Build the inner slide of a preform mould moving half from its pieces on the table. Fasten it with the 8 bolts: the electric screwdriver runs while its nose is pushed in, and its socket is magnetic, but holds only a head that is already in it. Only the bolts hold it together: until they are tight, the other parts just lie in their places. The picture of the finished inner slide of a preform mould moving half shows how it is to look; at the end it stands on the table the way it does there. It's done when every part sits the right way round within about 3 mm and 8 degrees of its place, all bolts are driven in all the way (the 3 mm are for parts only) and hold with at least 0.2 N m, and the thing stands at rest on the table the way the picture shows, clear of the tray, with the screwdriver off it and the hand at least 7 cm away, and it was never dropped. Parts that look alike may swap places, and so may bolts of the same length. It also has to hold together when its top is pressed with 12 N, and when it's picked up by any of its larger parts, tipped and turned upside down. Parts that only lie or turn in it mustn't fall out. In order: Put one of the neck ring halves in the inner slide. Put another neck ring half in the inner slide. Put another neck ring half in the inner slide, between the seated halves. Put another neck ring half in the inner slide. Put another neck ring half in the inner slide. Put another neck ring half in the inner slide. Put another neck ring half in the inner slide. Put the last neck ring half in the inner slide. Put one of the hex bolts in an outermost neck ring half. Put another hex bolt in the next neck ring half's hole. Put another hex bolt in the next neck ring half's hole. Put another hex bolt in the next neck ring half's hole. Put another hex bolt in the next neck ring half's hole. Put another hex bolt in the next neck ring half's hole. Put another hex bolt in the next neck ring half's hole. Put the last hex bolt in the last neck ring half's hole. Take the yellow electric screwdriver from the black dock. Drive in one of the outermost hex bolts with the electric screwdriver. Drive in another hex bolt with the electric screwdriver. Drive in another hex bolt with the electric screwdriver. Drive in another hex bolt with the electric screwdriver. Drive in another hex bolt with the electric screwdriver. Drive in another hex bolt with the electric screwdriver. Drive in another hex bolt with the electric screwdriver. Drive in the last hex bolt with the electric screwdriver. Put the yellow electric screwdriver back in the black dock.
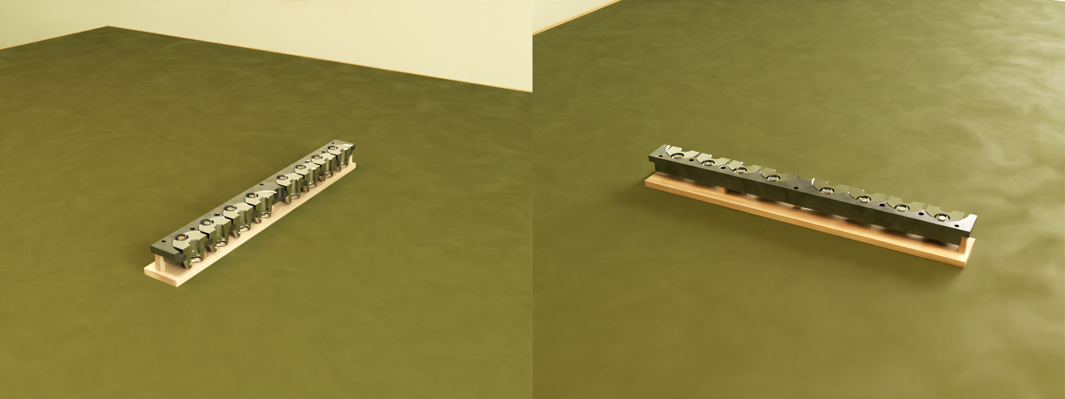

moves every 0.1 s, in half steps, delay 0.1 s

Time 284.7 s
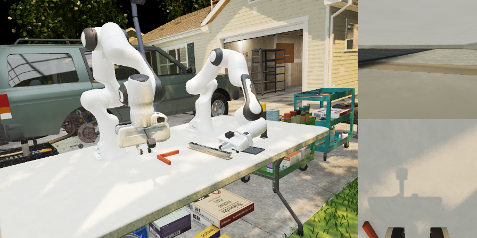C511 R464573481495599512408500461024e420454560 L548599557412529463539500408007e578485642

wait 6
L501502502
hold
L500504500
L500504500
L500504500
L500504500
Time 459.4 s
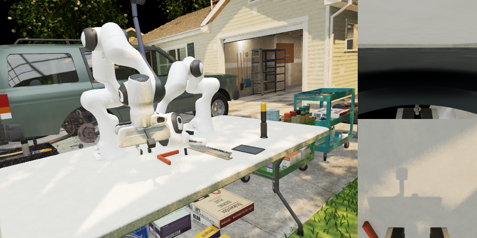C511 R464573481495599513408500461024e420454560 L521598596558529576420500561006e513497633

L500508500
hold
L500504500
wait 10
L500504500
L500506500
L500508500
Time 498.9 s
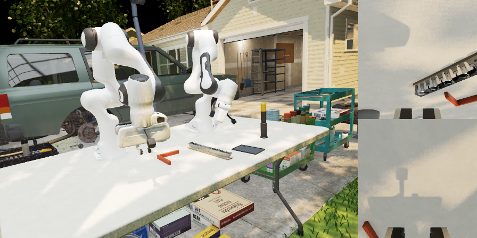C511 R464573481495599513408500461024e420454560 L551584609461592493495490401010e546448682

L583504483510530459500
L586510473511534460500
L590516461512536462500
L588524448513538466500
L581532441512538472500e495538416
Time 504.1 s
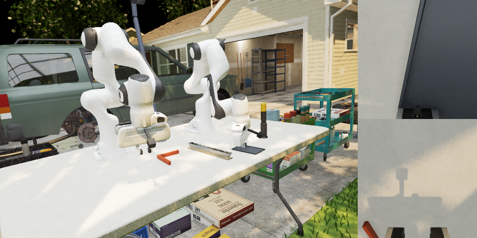C511 R464573481495599513408500461024e420454560 L587609589511598514444518419006e549468646

L500500500
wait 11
L499498498
L496496498
L496496498
L496500498
L496502498
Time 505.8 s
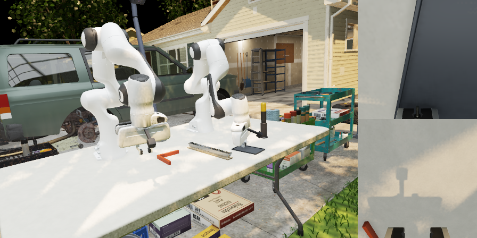C511 R464573481495599513408500461024e420454560 L587608588511598514444518419006e549468646

L497504500500500500505
hold
hold
L499500498
hold
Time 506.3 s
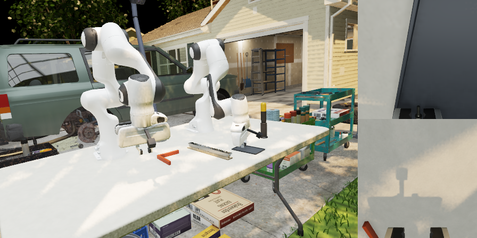C511 R464573481495599513408500461024e420454560 L586608588511598514444518419011e549468646

hold
L500496500498500501500
L497494502491500501500
L495496503482502503500
L492502506479502505500
L495504506476502504500
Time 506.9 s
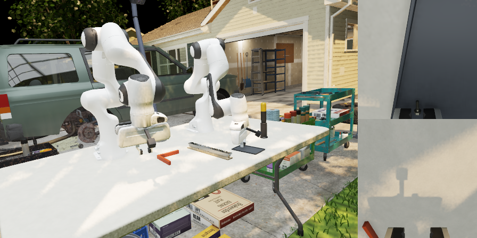C511 R464573481495599513408500461024e420454560 L585608588509599506443510419011e550467647

L493504505482502503500
L496504505490502502500
L498504501
L500504500
L500504500500500500500
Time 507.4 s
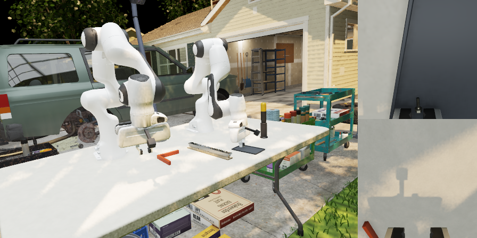C511 R464573481495599513408500461024e420454560 L584609589507600495442500419011e554466649

hold
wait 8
L499500498
L498500497500500500497
hold
hold
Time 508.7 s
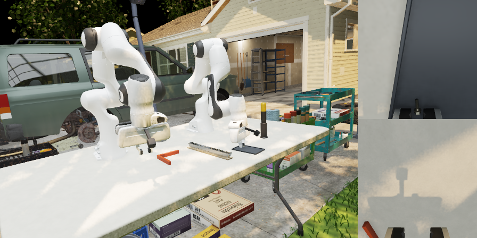C511 R464573481495599513408500461024e420454560 L584609589507600495442500419010e554466648

L502500499500500500497
hold
L500500500
hold
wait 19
L500488500
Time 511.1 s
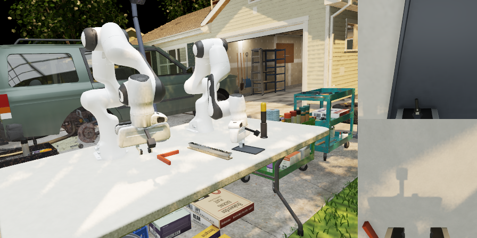C511 R464573481495599513408500461024e420454560 L584609589507600495442500419006e554467648

L500472500
L491452501502496503500
L482440505507490510500
L467438509513482518500
L452444514518474529500
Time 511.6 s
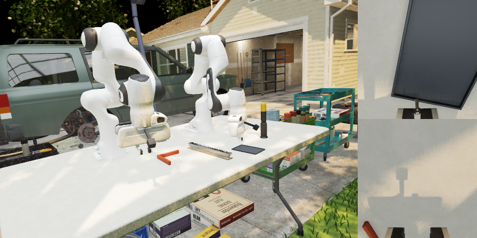C511 R464573481495599513408500461024e420454560 L582599590503600498446500416006e553461655

L437452518522470538500
L428458519521468544500
L419466520519466545500
L415470521516466547500
L413474522512466548500
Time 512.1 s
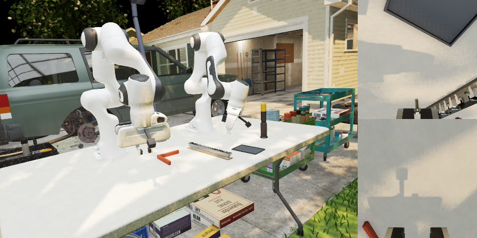C511 R464573481495599513408500461024e420454560 L564588595468594510472500404006e552454665

L411478523510466549500
L410484522507466549500
L412488520504466551500
L416492520500466552500
L422500518496466549500
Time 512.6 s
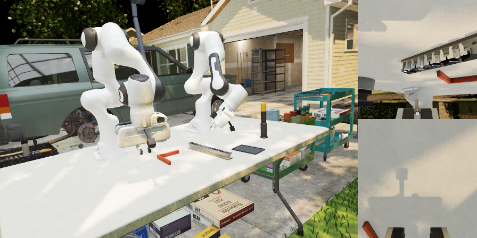C511 R464573481495599513408500461024e420454560 L541583600430571499502500400006e552452669

L428508516495466548500
L438514512492464547500
L448520510490468541500
L460528509490474534500
L471538508492480523500e518536446
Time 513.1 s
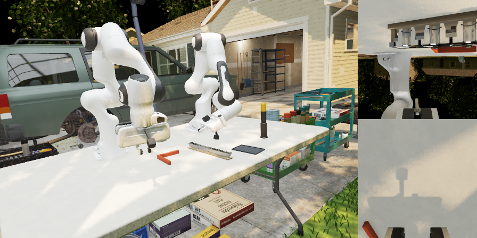C511 R464573481495599512408500461024e420454560 L524586604412539471531500405006e555456664

L482544505494486516500
L490540502
L498532501
L500516500
hold
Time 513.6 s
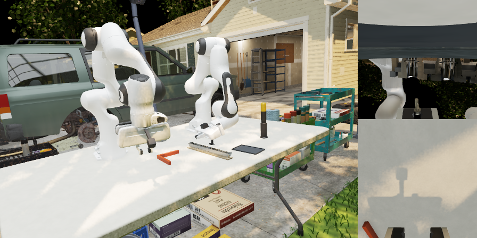C511 R464573481495599512408500461024e420454560 L521596604412529463539500408006e559464652

hold
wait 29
L497500500
L493502497
L487502495
L476500490
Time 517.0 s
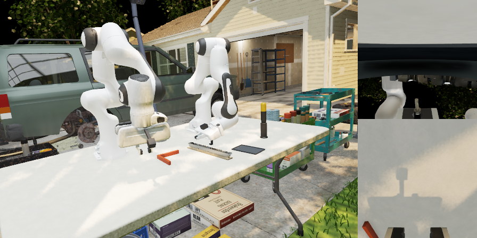C511 R464573481495599513408500461024e420454560 L520596604412529463539500408006e559465652

L469502487
L473508490
L483514493
L492514496
L497510500
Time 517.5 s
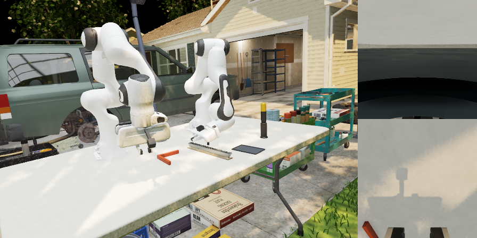C511 R464573481495599512408500461024e420454560 L514598602412529463538500408006e557466649

L500504500
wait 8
L500502500
L500504500
L500504500
L500504500
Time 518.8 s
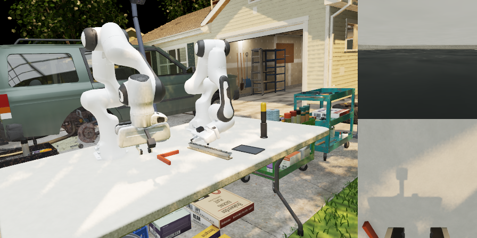C511 R464573481495599513408500461024e420454560 L514599602412529463539500408006e557468648

L500506500
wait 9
L500504500
L500502500
L500500500
hold
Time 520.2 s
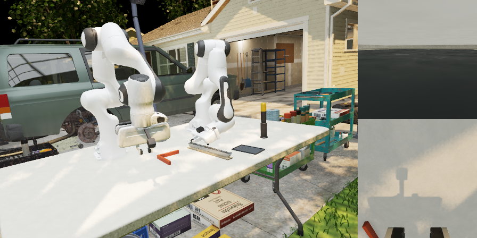C511 R464573481495599513408500461024e420454560 L514599602412529463539500408006e557468647

hold
L500502500
hold
L498506501
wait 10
L500504500
L501500502
hold
L500498500
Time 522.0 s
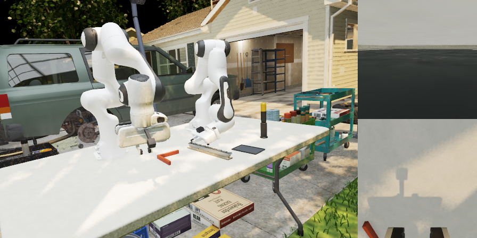C511 R464573481495599513408500461024e420454560 L514599602412529463539500408006e558468647

L500500500
L500502500
L498504501
L500504500
hold
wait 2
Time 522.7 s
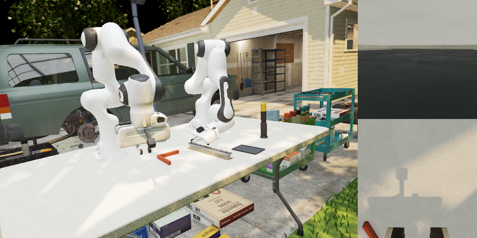C511 R464573481495599513408500461024e420454560 L514600602412529463539500408006e558468647

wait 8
L500502500
L500500500
L500498500
hold
L499500498
L499502498
L498504501
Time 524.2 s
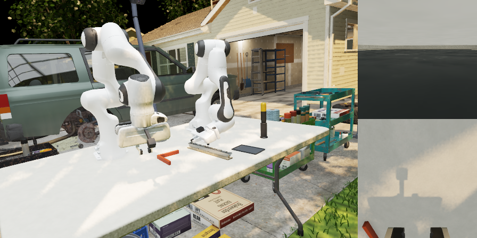C511 R464573481495599513408500461024e420454560 L514599602412529463539500408006e557468647

hold
hold
L500504503
L501504502
hold
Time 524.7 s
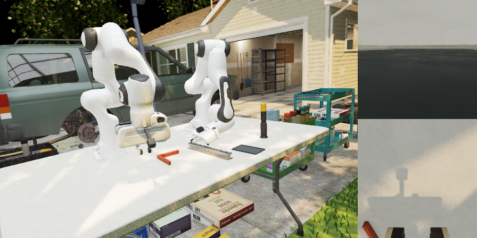C511 R464573481495599513408500461024e420454560 L514600602412529463539500408006e558468647

L503504500
hold
L502504499
hold
L499504498
hold
L497504500
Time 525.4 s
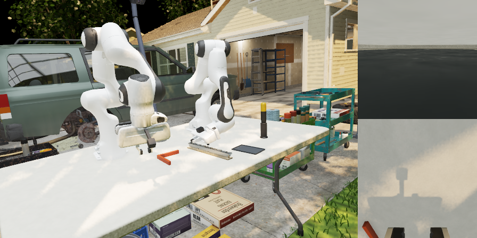C511 R464573481495599512408500461024e420454560 L514600601412529463539500408006e558468647

hold
L498504501
hold
L500504503
hold
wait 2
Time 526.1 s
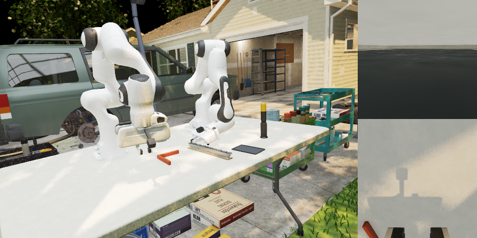C511 R464573481495599513408500461024e420454560 L514600602412529463539500408006e558468647

hold
hold
hold
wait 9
L500500500
L501486502
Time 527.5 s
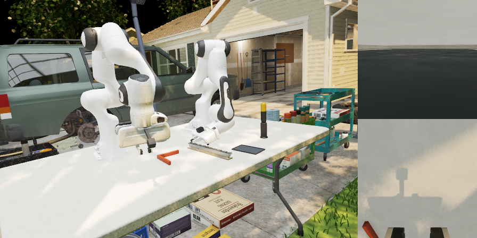C511 R464573481495599513408500461024e420454560 L514600602412529463539500408006e558468647

L504468499500502497500
L515450494499506491500
L530446491499514481500
L548452486498524470500
L564464480497532461500
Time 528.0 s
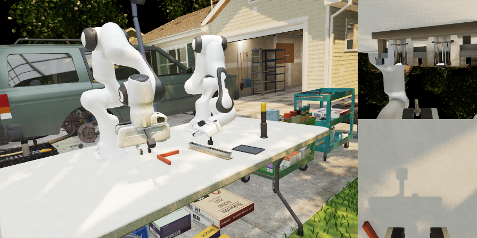C511 R464573481495599513408500461024e420454560 L518590601413537469532496405006e555460656

L578474472495534455500
L586484469495536452500
L593490469493536451500
L597496468493536451500
L602502465491536452500
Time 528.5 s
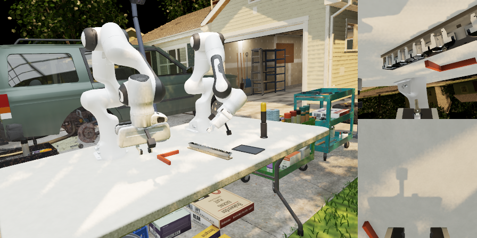C511 R464573481495599513408500461024e420454560 L540584594428569492497485401006e552454665

L601506463491536452500
L601512466488534452500
L596516467487534453500
L593520469487536453500
L587524471487536453500
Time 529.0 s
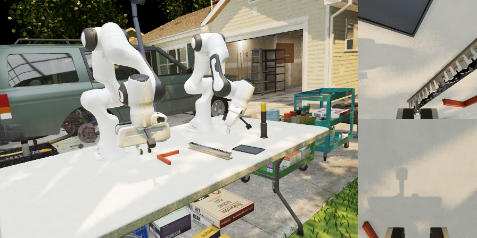C511 R464573481495599512408500461024e420454560 L566587585461592502460485410006e554456663

L578528472486536452500
L569534476485534454500
L558538479487530460500
L547542484488524469500e490528461
L532548487491518477500
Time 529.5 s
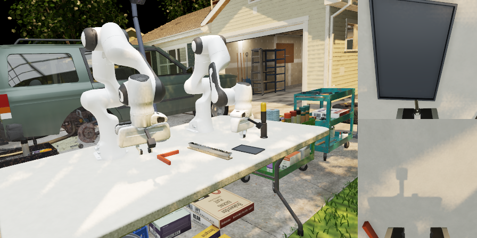C511 R464573481495599512408500461024e420454560 L584594579497600497431496427006e553461655

L521548492494512485500
L510540498
L503528500
hold
hold
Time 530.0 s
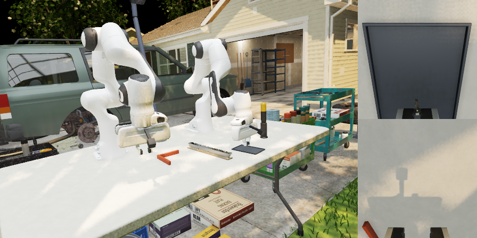C511 R464573481495599512408500461024e420454560 L588604577505600494426500433006e553467647

hold
hold
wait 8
L500504500
L500510500
L500516500
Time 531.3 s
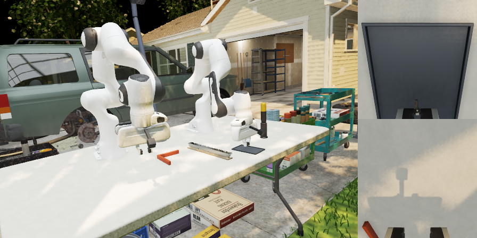C511 R464573481495599513408500461024e420454560 L588604577506600493426500433006e553468647

L500520500
L500516500
L500510500
L499506498
L500508500
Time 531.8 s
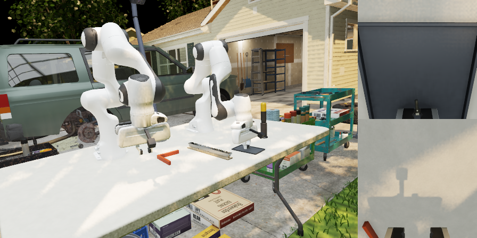C511 R464573481495599512408500461024e420454560 L588608577506600493426500433006e554470645

hold
L500502500500500500505
hold
hold
L500500500
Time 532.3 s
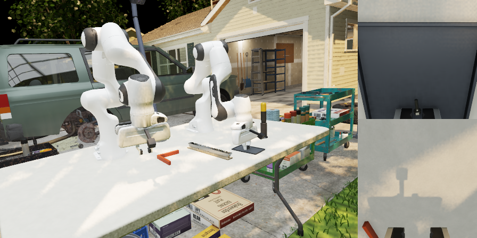C511 R464573481495599513408500461024e420454560 L588609577506600493426500433011e554471644

hold
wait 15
L500490500
L500478500
L499464498
L500456500
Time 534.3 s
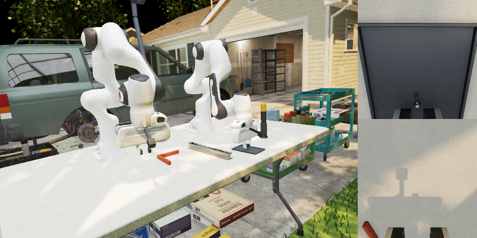C511 R464573481495599513408500461024e420454560 L588606577506600493426500433011e554469645

hold
L501498502
L498514501
L500508500
hold
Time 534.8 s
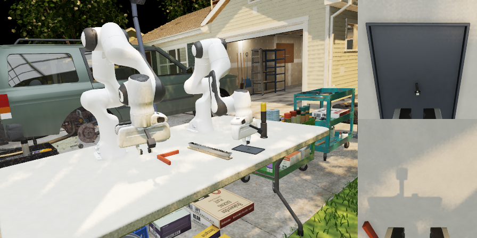C511 R464573481495599513408500461024e420454560 L588603577506600493426500433011e553467648

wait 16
L500502500500498500500
L500506500500492500500
L497512500500486500500
L497514500500480500500
L499516498500482500500
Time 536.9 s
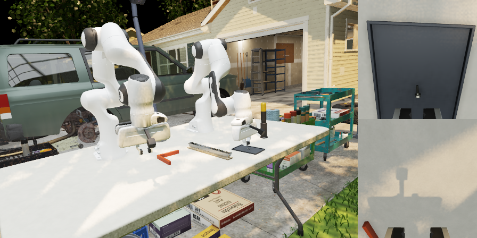C511 R464573481495599513408500461024e420454560 L588604577506600494430500429011e552468647

L500518500500488500500
L500516500
L500512500
L500510500
L500508500
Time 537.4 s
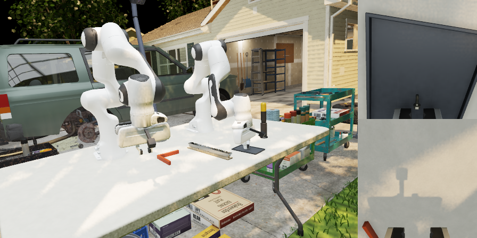C511 R464573481495599512408500461024e420454560 L588608577507600494437500423011e552470644

L500504500
L500502500
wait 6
L500500500500500500497
hold
hold
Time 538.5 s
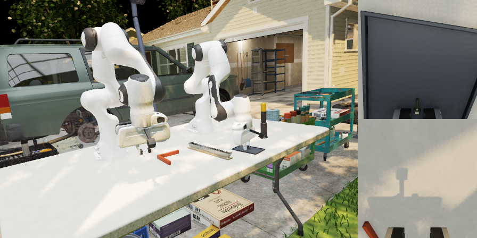C511 R464573481495599513408500461024e420454560 L587609577507600494437500423011e552471643

L500500500500500500497
hold
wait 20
L500496500
L500484500
L498468501501498502500
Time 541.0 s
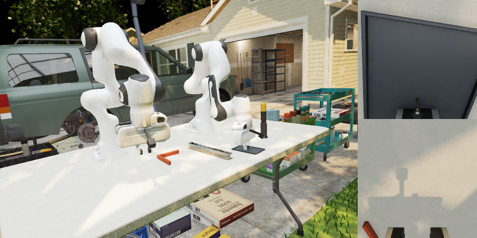C511 R464573481495599513408500461024e420454560 L587609577507600494437500423006e552471644

L492450503503494505500
L481440508508490511500
L463440516513482522500
L447448525517472532500
L435456529519466541500
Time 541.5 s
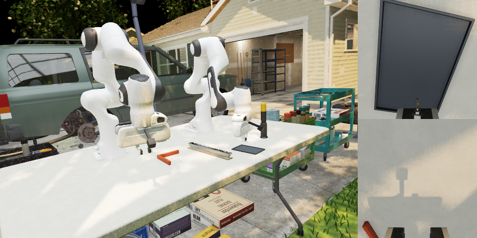C511 R464573481495599513408500461024e420454560 L583597579498600499443499418006e551463652

L427462532518466543500
L421468534518466546500
L415472535516466547500
L410476536514464548500
L407480538512464548500
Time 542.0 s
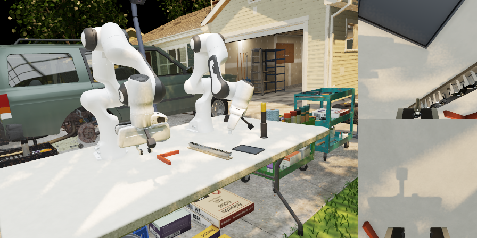C511 R464573481495599513408500461024e420454560 L564587587461592507472496404006e552457661

L409484537507464549500
L409488537506466550500
L410494536503466549500
L415498535500464549500
L421506534496464549500
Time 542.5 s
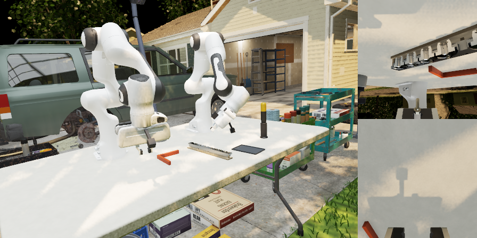C511 R464573481495599513408500461024e420454560 L540583597426567494506497400006e552454667

L429512528493466546500
L443522523493470542500
L454530518493476535500
L469542515494482523500e513536445
L481544508496488512500
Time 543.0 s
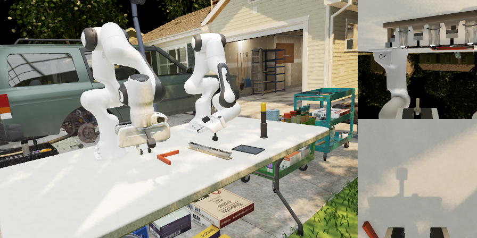C511 R464573481495599512408500461024e420454560 L523587603412535468534499406006e554458660

L491540504
L497530502500498503500
hold
hold
L500500500
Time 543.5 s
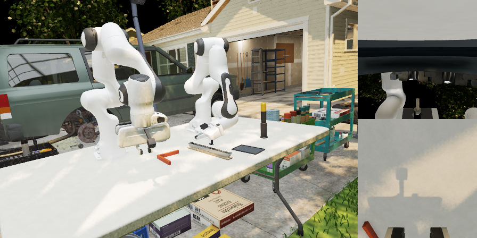C511 R464573481495599512408500461024e420454560 L521596605412529462539499408006e556465651

hold
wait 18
L497500500
L493500497
L485502493
L476502490
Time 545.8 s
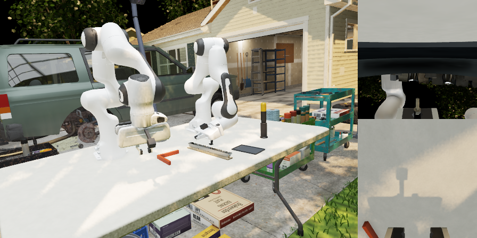C511 R464573481495599513408500461024e420454560 L520596604412529462539499408006e556465651

L470502489
L476508490
L485514493
L493514497
L497510500
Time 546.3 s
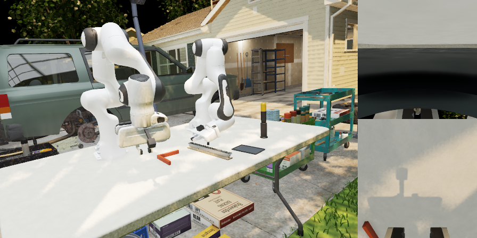C511 R464573481495599513408500461024e420454560 L514598602412529462539500408006e554466649

hold
hold
hold
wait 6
L500502500
hold
